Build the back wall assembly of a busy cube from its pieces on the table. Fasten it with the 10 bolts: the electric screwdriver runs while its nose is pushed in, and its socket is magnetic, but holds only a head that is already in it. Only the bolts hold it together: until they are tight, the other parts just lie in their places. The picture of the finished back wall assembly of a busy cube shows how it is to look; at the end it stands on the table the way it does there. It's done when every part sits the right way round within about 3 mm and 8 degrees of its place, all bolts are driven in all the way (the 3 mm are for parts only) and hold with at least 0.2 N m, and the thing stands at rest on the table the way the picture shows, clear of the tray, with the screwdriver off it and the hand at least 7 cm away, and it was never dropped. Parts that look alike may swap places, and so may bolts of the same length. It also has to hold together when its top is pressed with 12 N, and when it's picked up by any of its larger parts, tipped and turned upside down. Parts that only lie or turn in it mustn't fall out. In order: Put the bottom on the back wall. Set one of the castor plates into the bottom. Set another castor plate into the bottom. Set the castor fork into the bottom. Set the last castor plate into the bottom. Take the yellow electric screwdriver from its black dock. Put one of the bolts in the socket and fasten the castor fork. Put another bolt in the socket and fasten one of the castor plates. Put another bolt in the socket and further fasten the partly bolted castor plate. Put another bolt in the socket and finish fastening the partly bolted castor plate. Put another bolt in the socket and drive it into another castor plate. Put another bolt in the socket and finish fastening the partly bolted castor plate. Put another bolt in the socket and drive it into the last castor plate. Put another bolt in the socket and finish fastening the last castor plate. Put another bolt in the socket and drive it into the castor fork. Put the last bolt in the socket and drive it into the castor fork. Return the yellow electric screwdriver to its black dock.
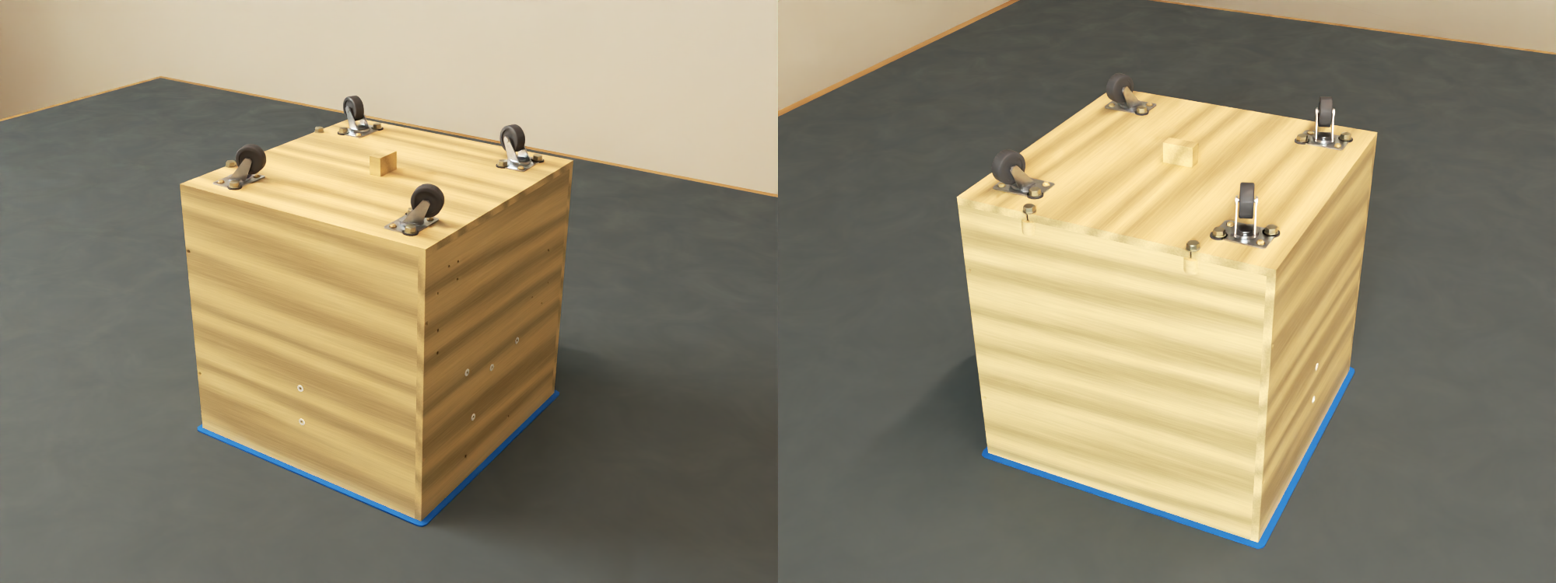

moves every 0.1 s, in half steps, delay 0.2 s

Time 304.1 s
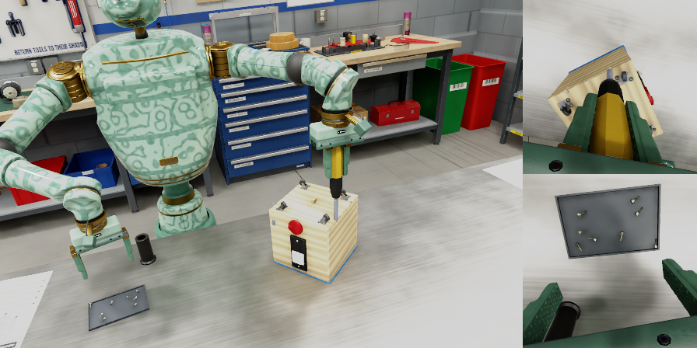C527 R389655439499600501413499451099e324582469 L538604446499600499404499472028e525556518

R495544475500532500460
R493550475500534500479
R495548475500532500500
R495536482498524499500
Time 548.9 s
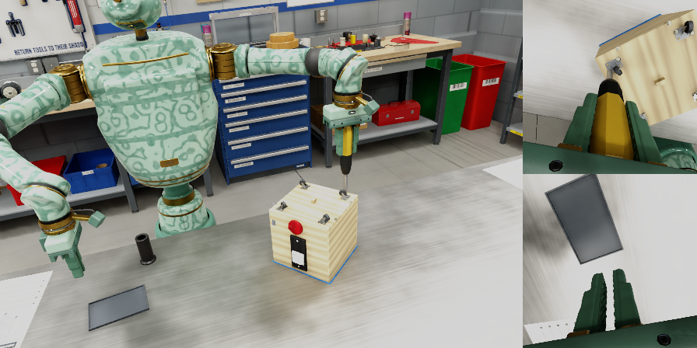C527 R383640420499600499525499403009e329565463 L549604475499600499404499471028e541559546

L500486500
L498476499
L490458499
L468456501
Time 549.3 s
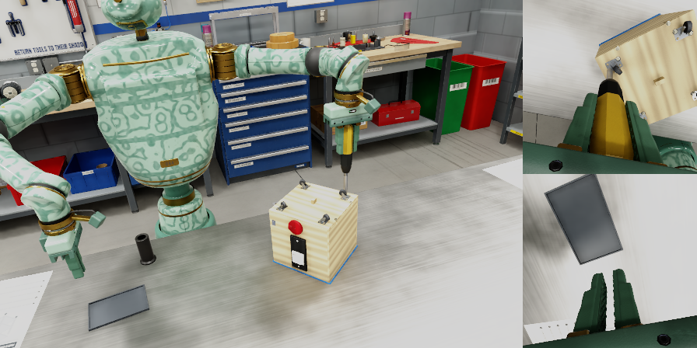C527 R383640420499600499525500403009e328565463 L549602474498600500404498471028e541558546

L448462501
L425470500
L404478498
L392484498
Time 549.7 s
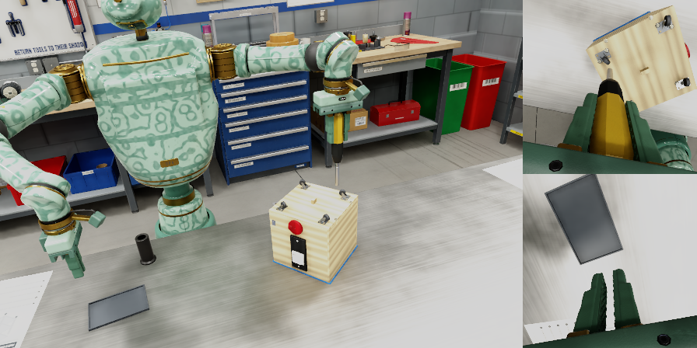C527 R383640420499600499525499403009e328565463 L542594474499600499404499471028e541555546

L391488500
L391488500
L393488501
L393490501
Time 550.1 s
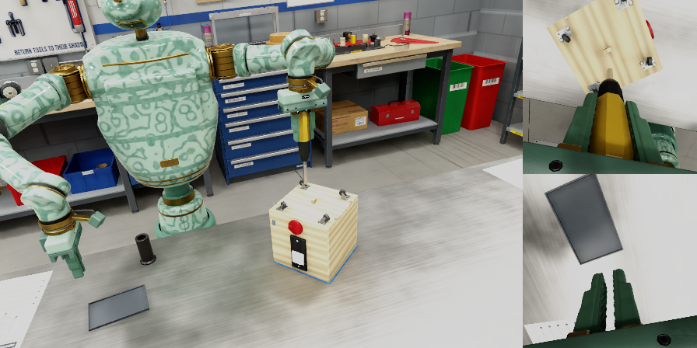C527 R383640420499600499525499403009e329565463 L519591474499600499404499471028e540552543

L391492502
L389494499e472492447
L390498497
L390498497
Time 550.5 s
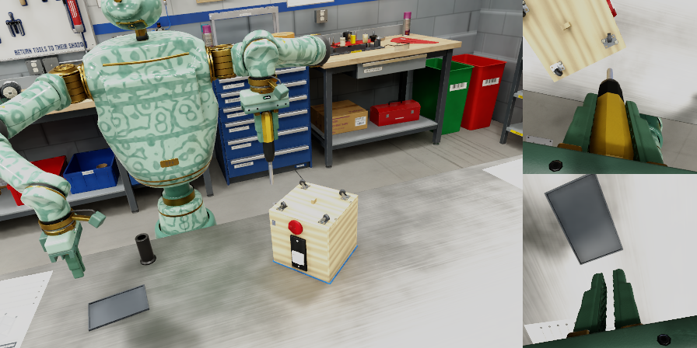C527 R383640420499600499525499403009e329565463 L496590474499600500404499471028e536548534

L390500497
L389500499
L388502503
L389506506
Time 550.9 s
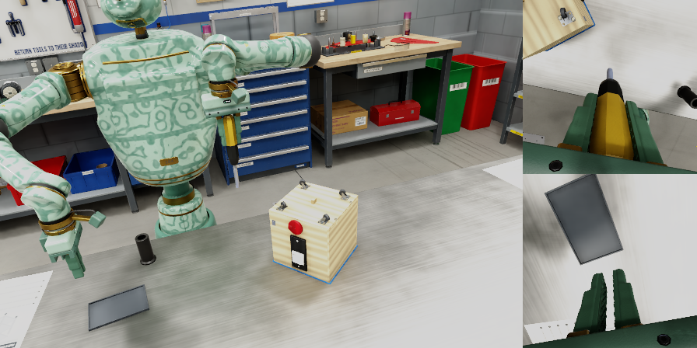C527 R383640420499600499525499403009e329565463 L473590474499600500404499471028e527545521

L392510504e433498440
L391512500
L390512497
L390512497
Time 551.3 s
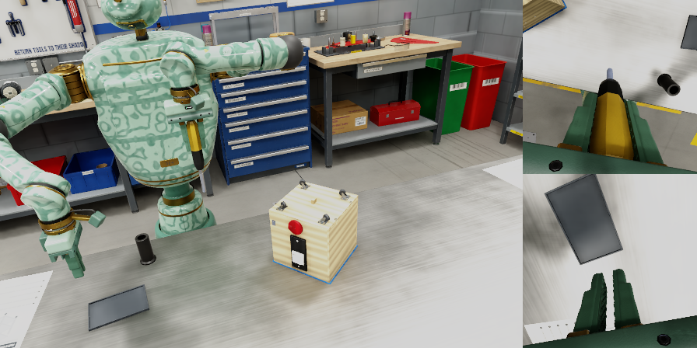C527 R383640420499600499525499403009e329565463 L449592475500600500404500471028e514543508

L391520500e412512454
L396528499
L399536500
L404544500
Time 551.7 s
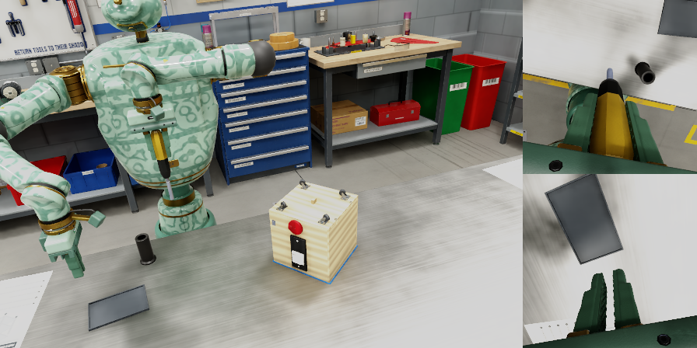C527 R383640420499600499525499403009e328566462 L426596474500600500404500471028e495543497

L410556501e418544481
L425566500
L444570499
L466564500
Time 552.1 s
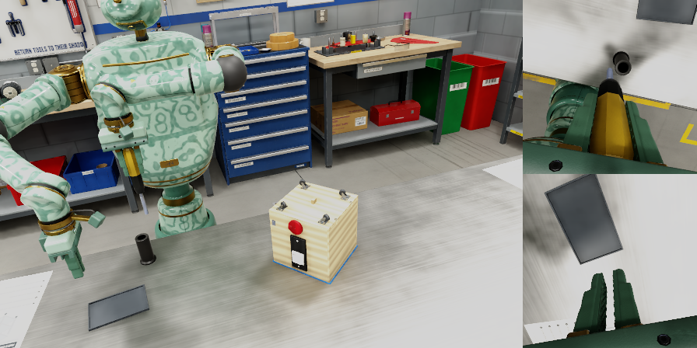C527 R383640419499600499525499403009e328565463 L406607474500600500404500471027e476549491

L484544499
L494522500
hold
hold
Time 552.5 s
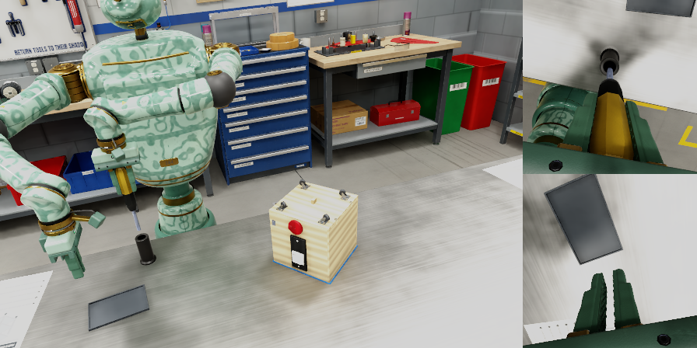C527 R383640420499600499525499403009e329565463 L400620474499600500404499471028e468558491

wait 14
L499498502
L499504502
L501510503
L502522501
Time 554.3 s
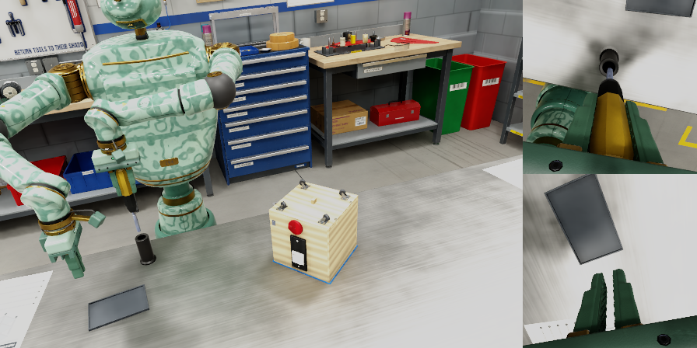C527 R383640420499600499525499403009e329565463 L400620474499600500404499471028e468559491

L502536501
L499548502e499542502
L499554502
L501560503
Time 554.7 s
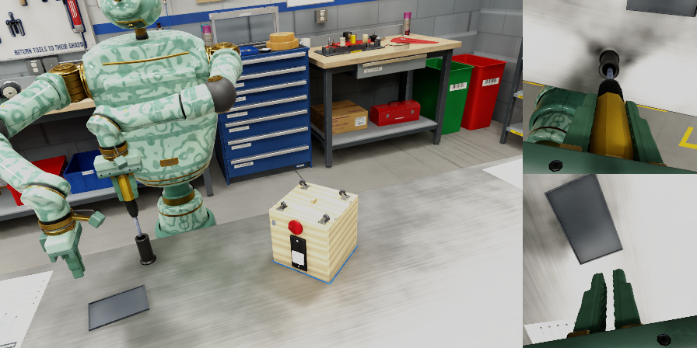C527 R383640420499600499525499403009e329565463 L400625474499600500404499471028e468563491

L499562502
L499552502
L500536500
L502518501
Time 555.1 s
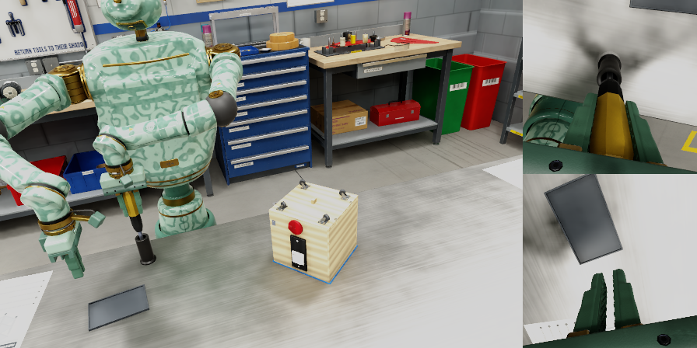C527 R383640420499600499525499403009e328565463 L400639474499600500404499471028e467573492

hold
L500498500
L500498500498500499500
hold
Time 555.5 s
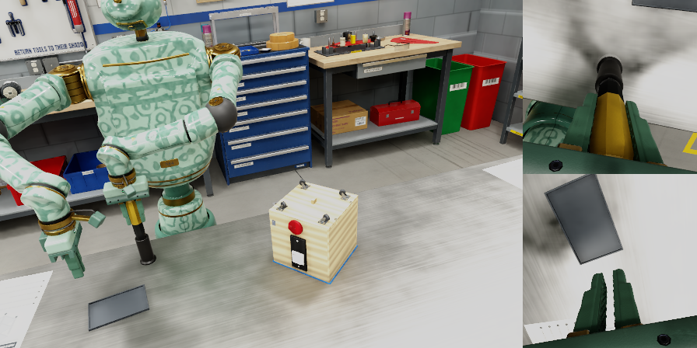C527 R383640420499600499525499403009e328566463 L400644474499600500404499471028e467576493

hold
L500498500
L499500502
L499502502
L499506502
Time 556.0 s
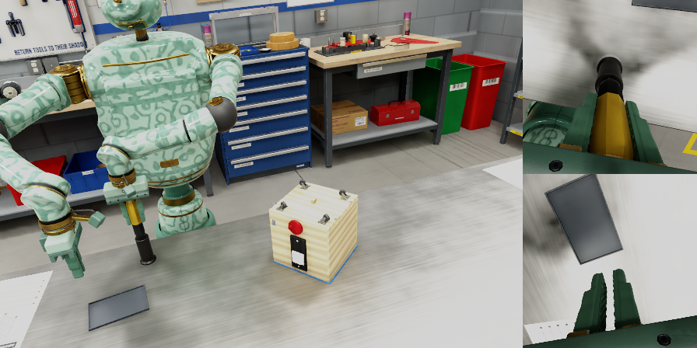C527 R383640420499600499525499403009e328566463 L400644474499600500404499471028e466576493

L499508502
L500508500
L501506498
L500498500
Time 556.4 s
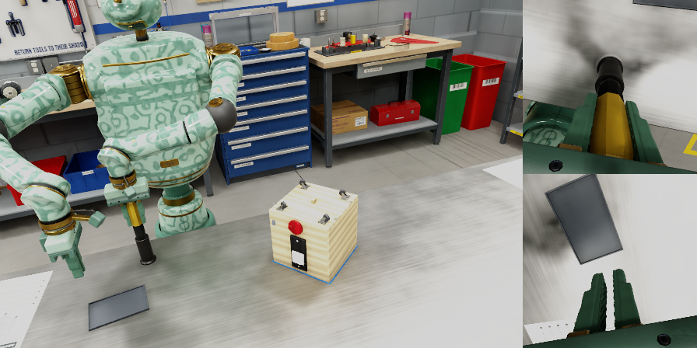C527 R383640420499600499525499403009e328566463 L400646475500600500404500471028e466577493

hold
hold
hold
hold
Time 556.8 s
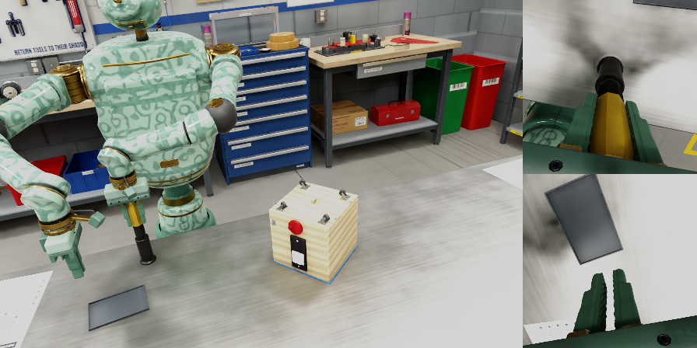C527 R383640420499600499525499403009e328566463 L400646475499600500404499471028e466577493

hold
hold
L501498498500500500520
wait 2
L499500502
L499496502
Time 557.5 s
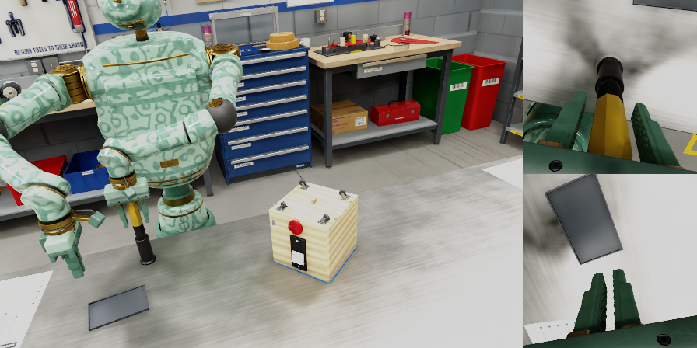C527 R383640420499600499525499403009e328566463 L400646474500600500404500471048e466577493

L499488502
L499476502500500500505
L499462502
L499448502500500500514
L500434500
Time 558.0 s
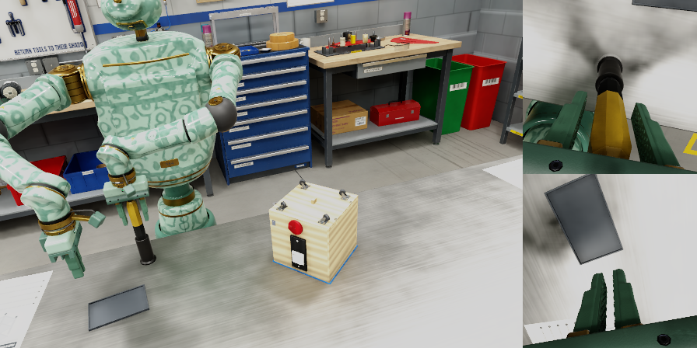C527 R383640420499600499525499403009e328566463 L400644474500600500404500471048e466576493

L500426500500500500506
L500420500
L500426500
L499444502
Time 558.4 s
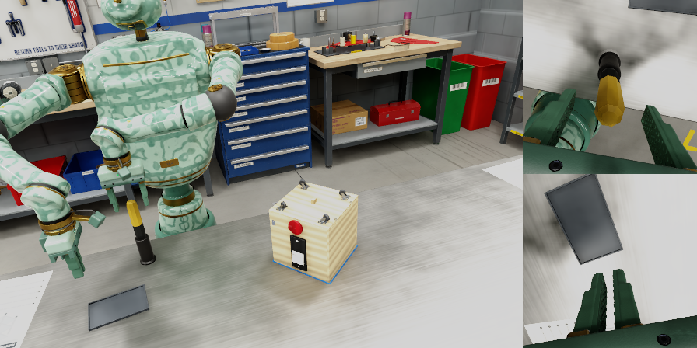C527 R383640420499600499525499403009e328566463 L400630474499600499404499471070e468566491

L499468502
L500484500
hold
hold
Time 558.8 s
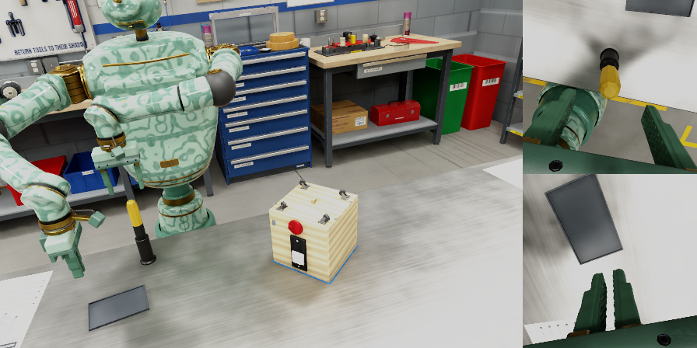C527 R383640420499600499525499403009e328566463 L400618474499600500404499471070e468557490

hold
hold
hold
hold
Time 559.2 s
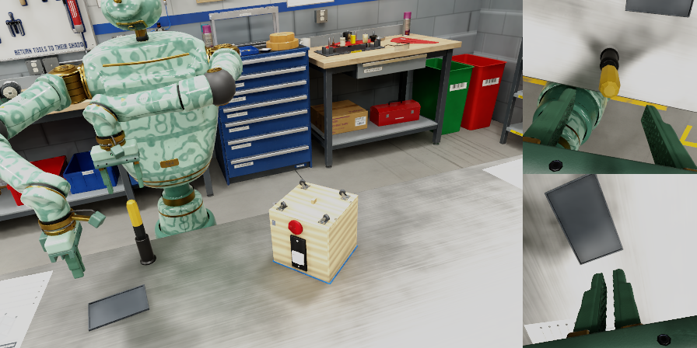C527 R383640420499600499525499403009e328566463 L400617474499600500404499471070e468557490

hold
hold
hold
hold
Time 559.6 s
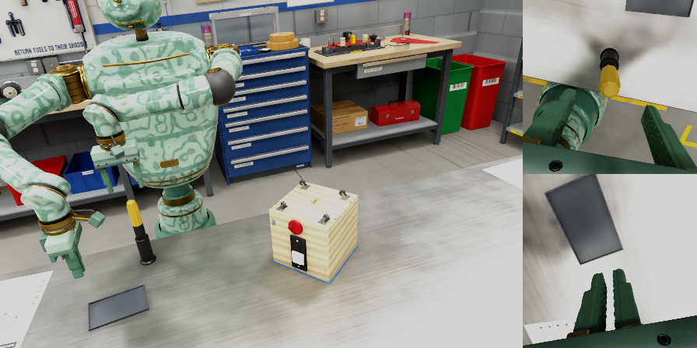C527 R383640420499600499525499403009e328566463 L400617474499600500404499471070e468557490

done
